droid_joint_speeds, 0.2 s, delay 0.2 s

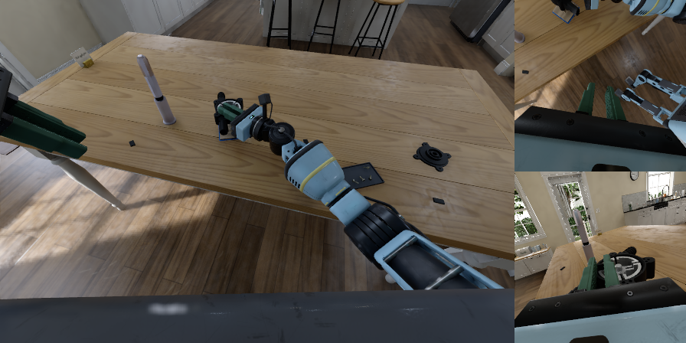R joints 75 2 -42 61 -74 18 -76, 711 90 878, 61 79 3, 79 -61 0, 14. L joints 120 72 -58 128 -70 89 1, 404 256 1048, 21 -37 -91, -87 -50 0, 20. Torso joints 355. Base. Head -1 54. Camera 205 -1 1246, 59 -1 -81, -2 -100 0

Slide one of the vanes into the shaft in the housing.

[0.00, 0.00, 0.00, 0.00, 0.00, 0.00, 0.00, 0.74, 0.00, 0.00, 0.00, 0.00, 0.00, 0.00, 0.00, 0.81, 0.000, 0.000, 0.000, 0.00, 0.00, 0.00]
